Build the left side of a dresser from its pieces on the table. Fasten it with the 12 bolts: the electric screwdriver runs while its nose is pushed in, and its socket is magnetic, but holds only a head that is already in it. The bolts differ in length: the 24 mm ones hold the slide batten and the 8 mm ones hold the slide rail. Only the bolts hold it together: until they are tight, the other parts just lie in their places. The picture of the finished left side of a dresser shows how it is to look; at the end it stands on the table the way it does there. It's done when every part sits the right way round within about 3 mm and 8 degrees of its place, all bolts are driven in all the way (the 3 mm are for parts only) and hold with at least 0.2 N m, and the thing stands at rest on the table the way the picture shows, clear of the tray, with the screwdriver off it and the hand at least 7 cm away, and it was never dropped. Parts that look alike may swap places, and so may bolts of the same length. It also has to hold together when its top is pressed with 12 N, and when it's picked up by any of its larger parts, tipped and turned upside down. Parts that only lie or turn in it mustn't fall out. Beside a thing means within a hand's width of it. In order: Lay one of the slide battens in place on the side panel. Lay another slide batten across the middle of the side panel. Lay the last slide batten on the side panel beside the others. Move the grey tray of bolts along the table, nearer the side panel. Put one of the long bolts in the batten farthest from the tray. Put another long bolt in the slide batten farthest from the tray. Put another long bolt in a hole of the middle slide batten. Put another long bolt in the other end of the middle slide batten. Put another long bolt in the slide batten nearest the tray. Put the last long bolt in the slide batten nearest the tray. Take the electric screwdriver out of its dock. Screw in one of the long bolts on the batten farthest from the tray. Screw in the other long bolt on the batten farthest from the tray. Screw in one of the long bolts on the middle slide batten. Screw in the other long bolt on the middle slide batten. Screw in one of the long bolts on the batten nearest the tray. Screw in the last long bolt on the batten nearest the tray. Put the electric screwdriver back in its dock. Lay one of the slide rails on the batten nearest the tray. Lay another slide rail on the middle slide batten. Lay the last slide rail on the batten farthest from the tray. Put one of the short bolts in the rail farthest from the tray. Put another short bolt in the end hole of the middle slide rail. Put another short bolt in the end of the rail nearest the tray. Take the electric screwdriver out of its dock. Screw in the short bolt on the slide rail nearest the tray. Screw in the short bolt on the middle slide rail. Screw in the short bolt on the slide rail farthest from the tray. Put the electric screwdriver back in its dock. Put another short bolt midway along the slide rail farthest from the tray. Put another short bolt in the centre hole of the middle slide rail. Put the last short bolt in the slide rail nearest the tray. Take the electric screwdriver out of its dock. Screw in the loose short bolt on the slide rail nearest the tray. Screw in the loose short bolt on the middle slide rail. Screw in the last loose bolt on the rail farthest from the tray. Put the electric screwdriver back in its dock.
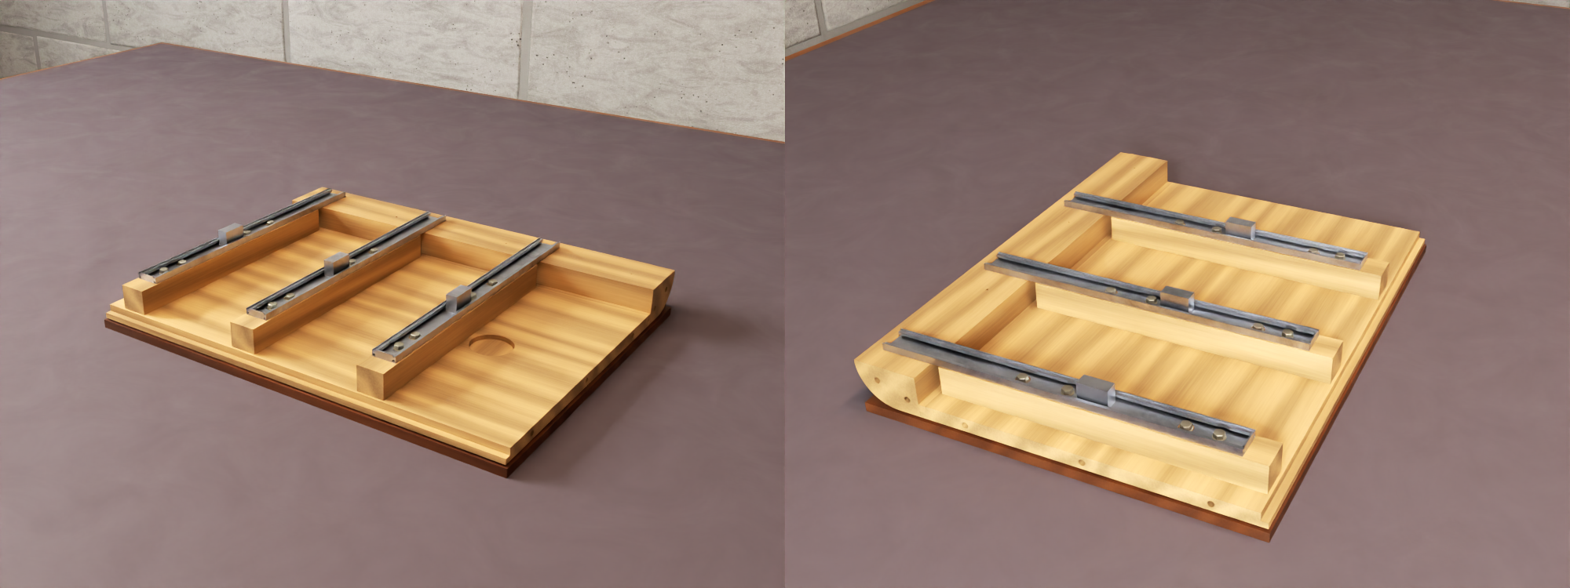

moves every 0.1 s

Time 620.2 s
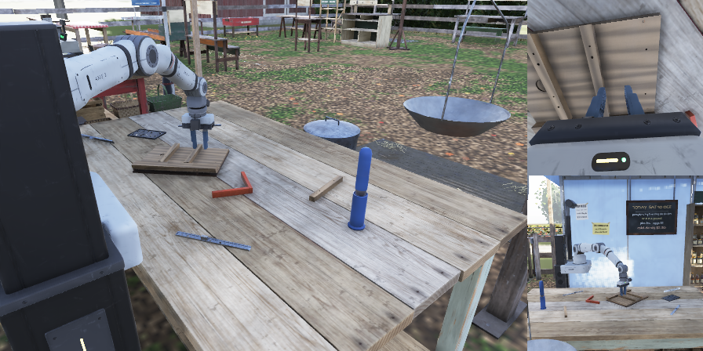C525 R443628583500600501599500484035e421529501

R542484478502505499500
R544485477502506499500
R544486476502506499500
R543487475502506499500
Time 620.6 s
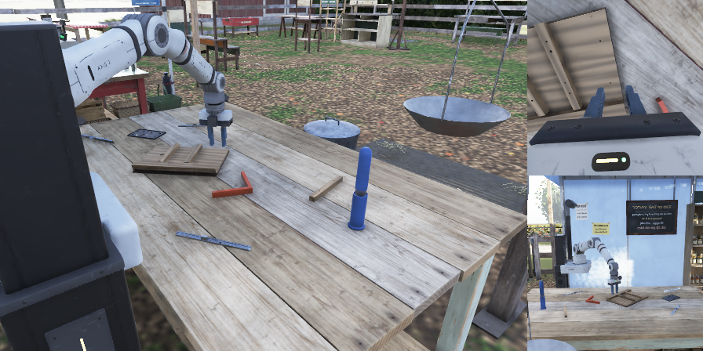C525 R462621573502600505597499476035e431517495

R543488475502506498500
R544490476502506498500
R546493476502506499500
R547496475503506499500
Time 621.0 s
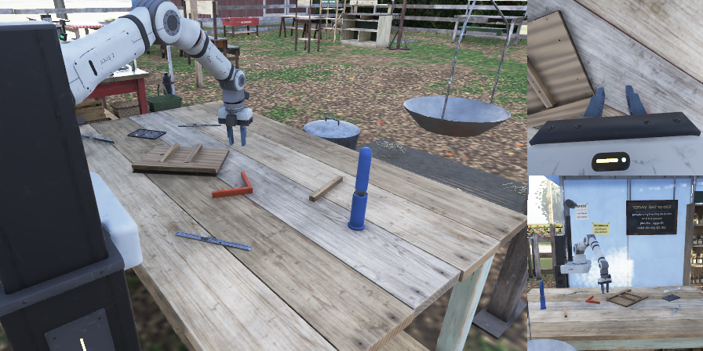C525 R479617564504600508595498468035e440511488

R546498475503506499500
R545498475502506499500
R546498476502506498500
R546500477502506498500
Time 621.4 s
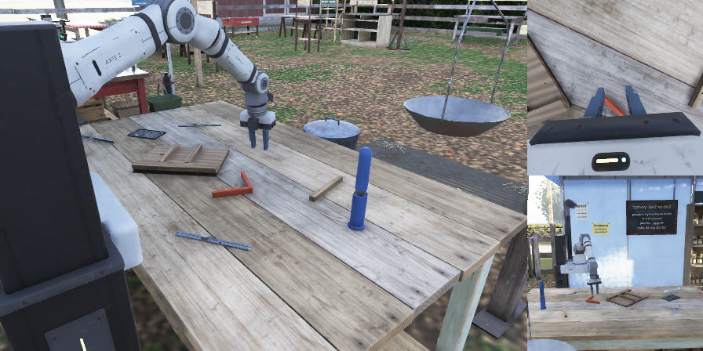C525 R501616552507599511591499459035e450510481

R545503477502506499500
R545506477503506499500
R546508476503506498500
R546509475502506498500
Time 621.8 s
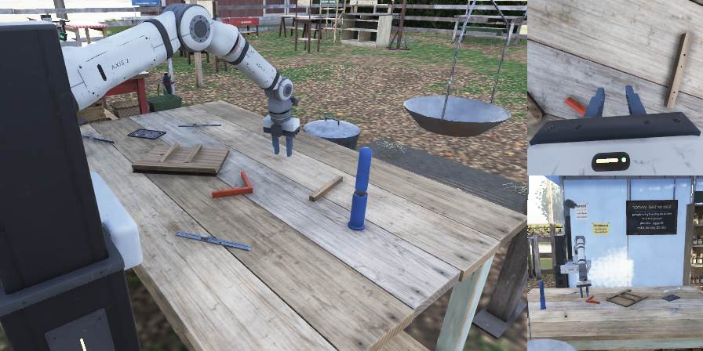C525 R521618541510598514587499450035e460514474

R545510476502506499500
R544511477502506499500
R543511477503506499500
R540511478503506498500
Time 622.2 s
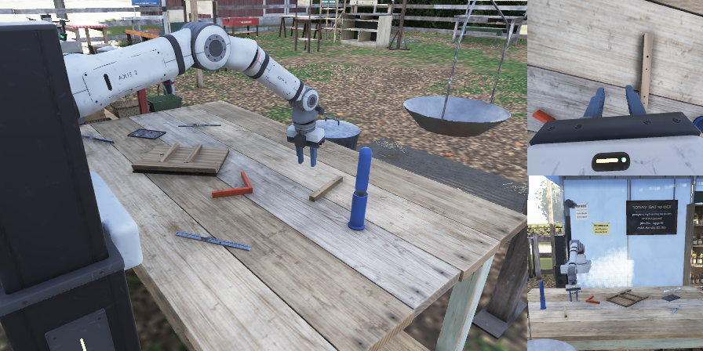C525 R540623531512598517582500443035e470524468

R536510480502505498500
R528508485501504499500
R518505491501502499500
R510503495501501499500
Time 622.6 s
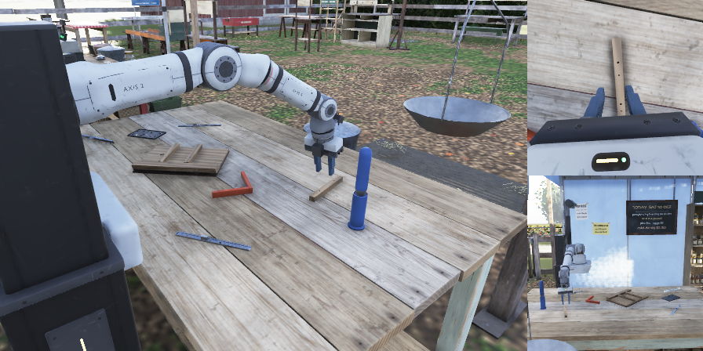C525 R553627524515597518579500438035e475533464

hold
hold
hold
hold
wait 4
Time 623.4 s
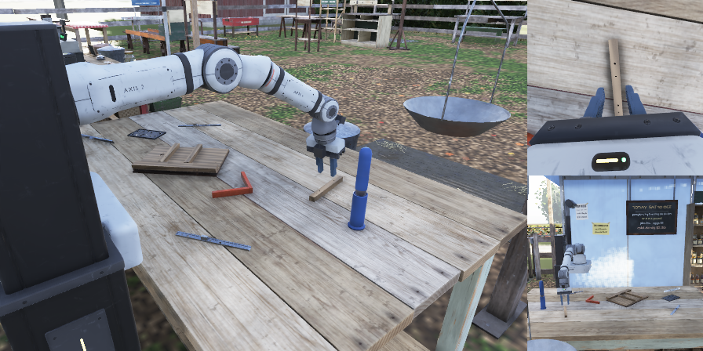C525 R553627524515597519578500438035e475533463

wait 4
R500501500
R500504500
R501509500
R501516500
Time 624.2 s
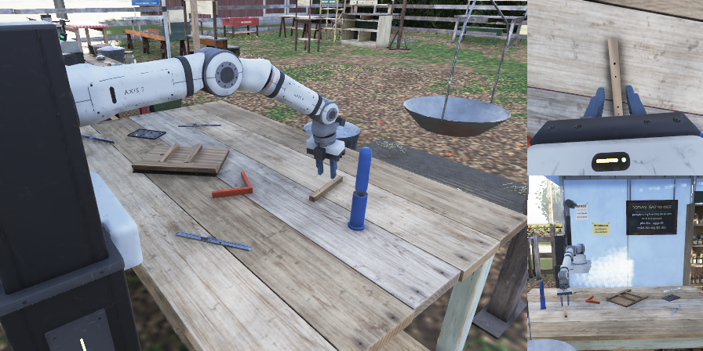C525 R554630524515597519578500438035e475535463

R501520500
R501521500
R501519500
R501516500
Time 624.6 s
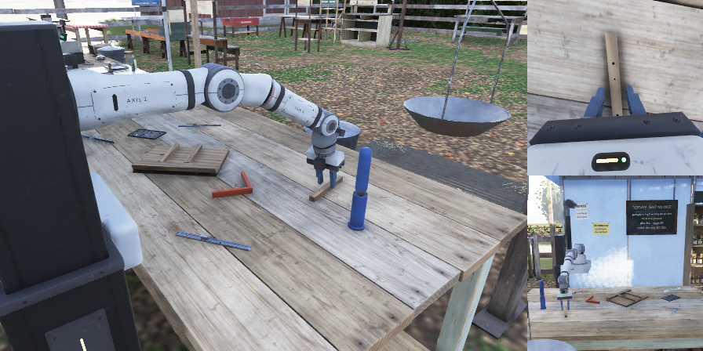C525 R554638524515597519578500438035e476544463

R500511500
R500507500
R500504500
hold
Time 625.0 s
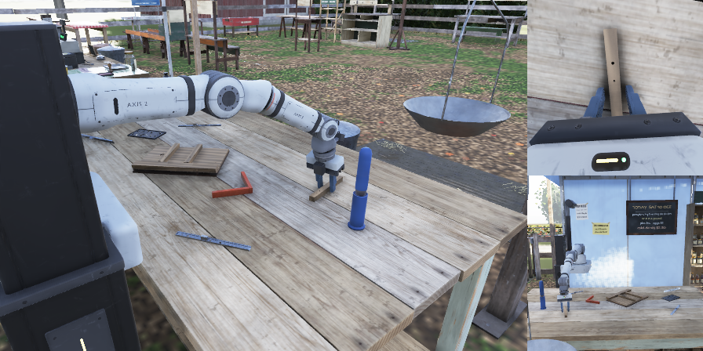C525 R554641524515597519578500438035e476548463

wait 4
R500500500500500500464
hold
hold
hold
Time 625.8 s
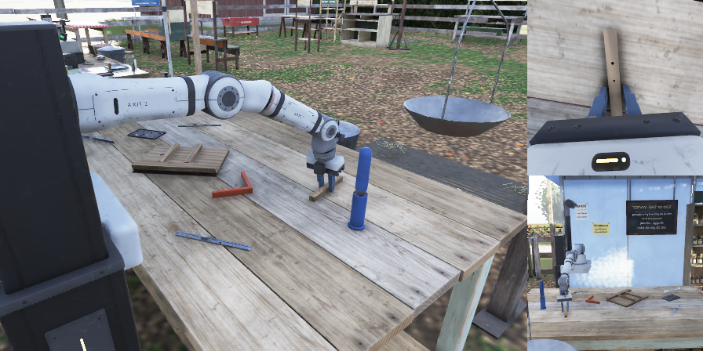C525 R554641524515597519578500438022e476548463

hold
hold
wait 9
R500498500
R500496500
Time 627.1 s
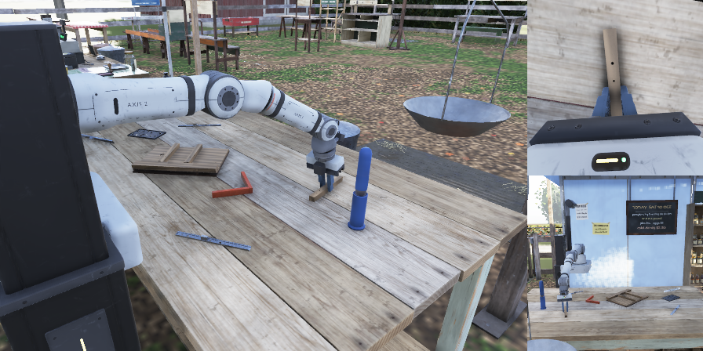C525 R554641524515597519578500438017e476548463

R500491499500501500500
R499486499
R498484499500504500500
R496485498500507500500
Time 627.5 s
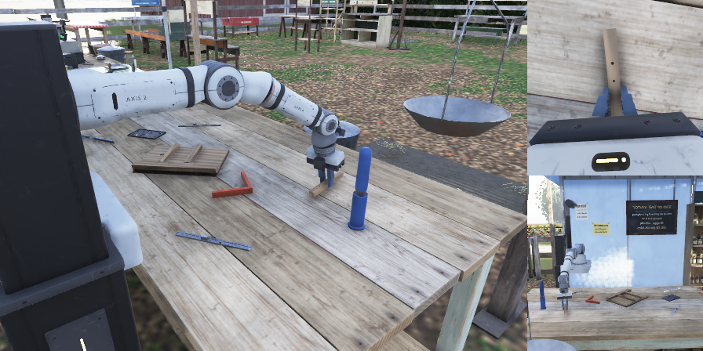C525 R554637524515597519577500437017e476541463

R493488498500511500500
R492490497500515500500
R491492496499517501500
R492493496499518501500
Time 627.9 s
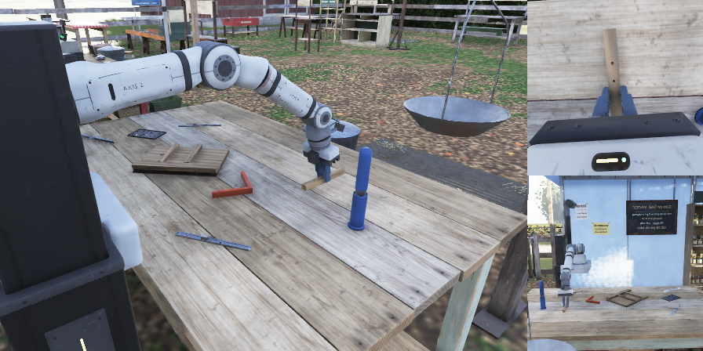C525 R551632523519597515564500423017e474531465

R491494496500518500500
R490494496500519500500
R490494496500519500500
R491495496500518500500
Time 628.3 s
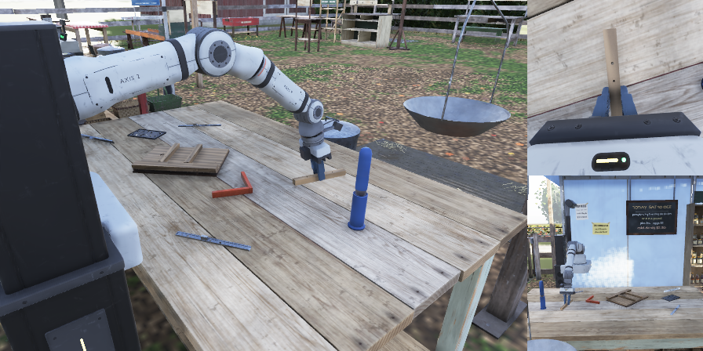C525 R547629521522597509540500408017e471524466

R491494496500518500500
R490495495500519500500
R490495496500519500500
R490496496500518500500
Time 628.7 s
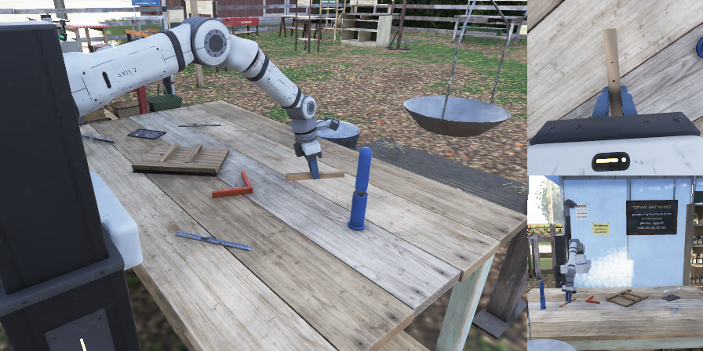C525 R543627519524597503513500401017e469519467

R490496496499518500500
R490495495499518501500
R489496495500519501500
R490497496500519500500
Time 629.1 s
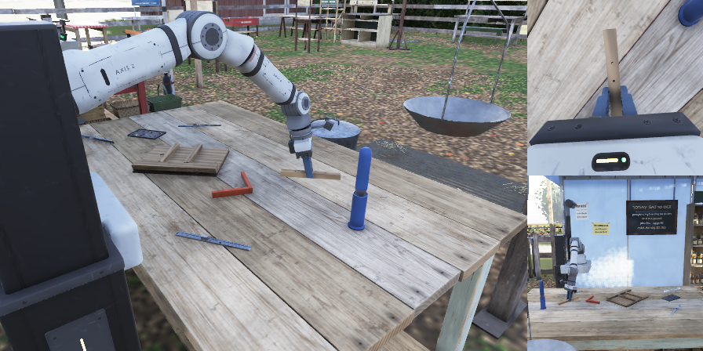C525 R538625517523597495482499402017e467516469

R490497497500518500500
R490497497500518500500
R490497496500519500500
R489498496500519500500
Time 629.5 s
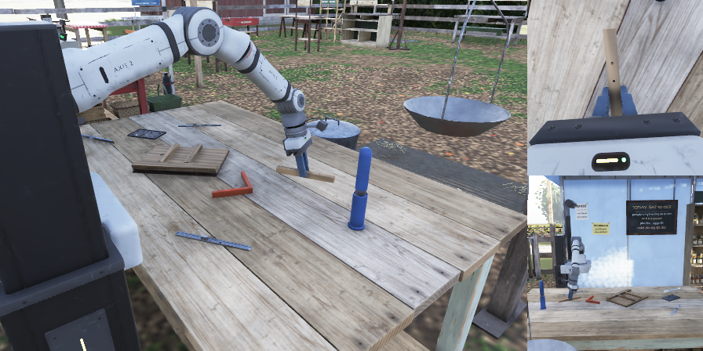C525 R534624515521597489455500410017e465514470

R489498496500518500500
R489498496500518500500
R489498496500518500500
R489498497500518500500
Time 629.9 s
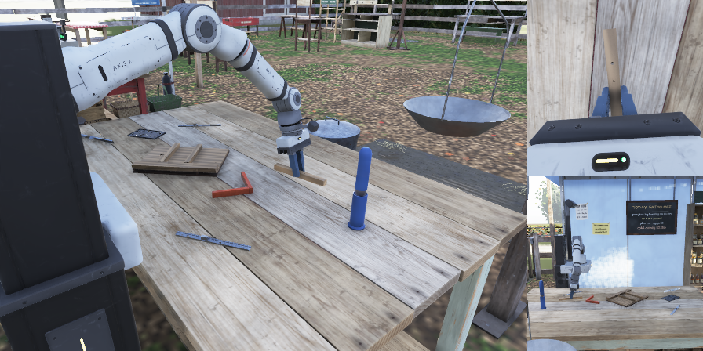C525 R529623513518597483433500426017e463513471

R489498497500519500500
R489499496500519501500
R489499496500518501500
R489499496500518500500
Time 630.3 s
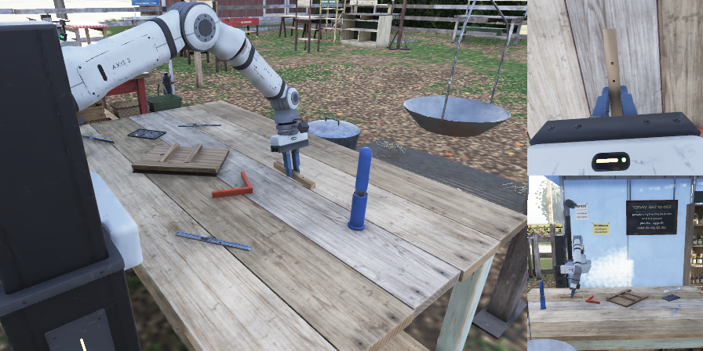C525 R524623512512597479415500448017e463512471

R489500497500519500500
R489500497500519500500
R490501497499518500500
R489500496499518500500
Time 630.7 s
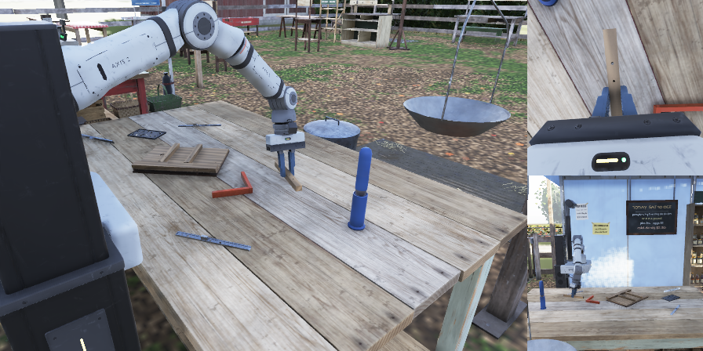C525 R520623510506597476404500473017e462512472

R489501497500518500500
R489500497501518500500
R490501497500517501500
R491501497500515501500
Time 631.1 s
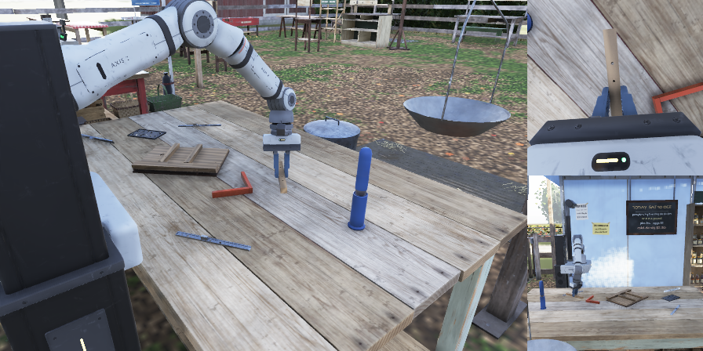C525 R515623509500597476400500500017e462511471

R494501498500511500500
R496499498500507500500
R498499499
hold
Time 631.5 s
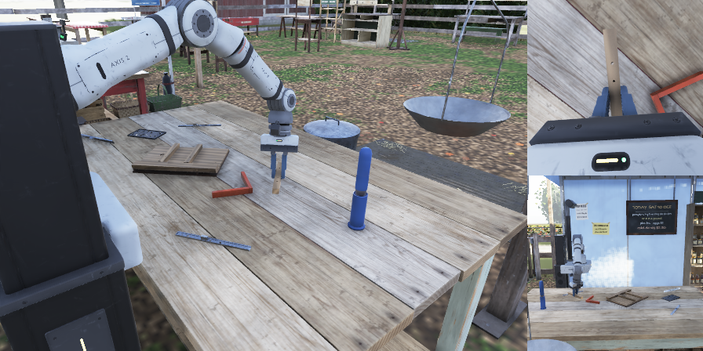C525 R513623508497597476401499512017e462510471

hold
hold
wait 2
B502500500
B507500500
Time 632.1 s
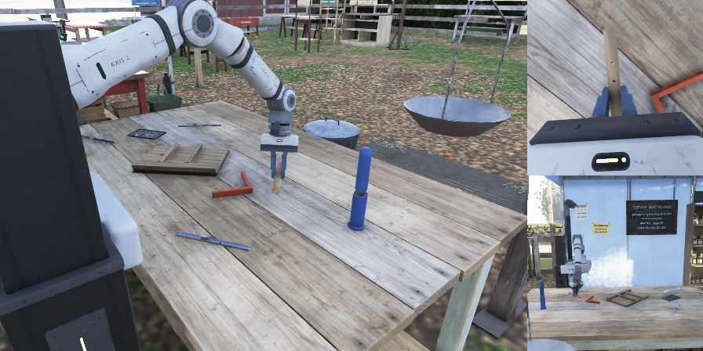C525 R513623509497597476401499512017e462510471

B513500500
B520500500
B526500500
B532500500
